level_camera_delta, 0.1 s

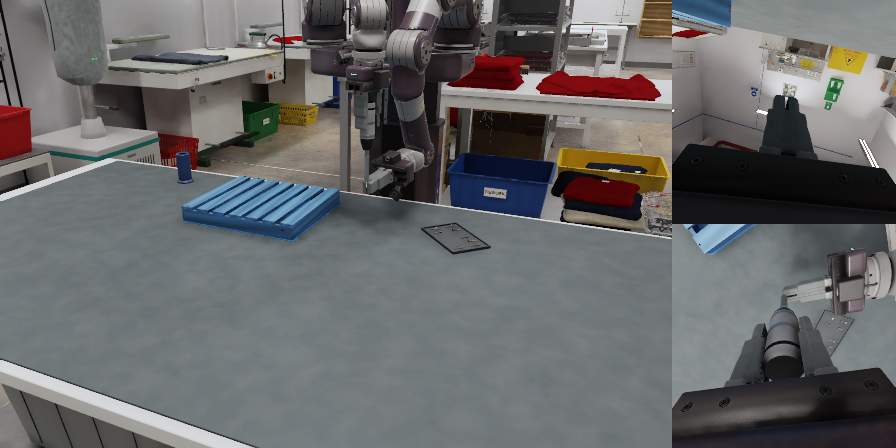R 68 269 1241, 0 100 0, 66 0 75, 33. L 77 420 1248, -61 14 -78, 79 0 -62, 2. Base. Camera 532, 0 38 92, 100 0 0

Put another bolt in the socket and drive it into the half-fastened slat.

R500500500500505500467 L500500500500500500498
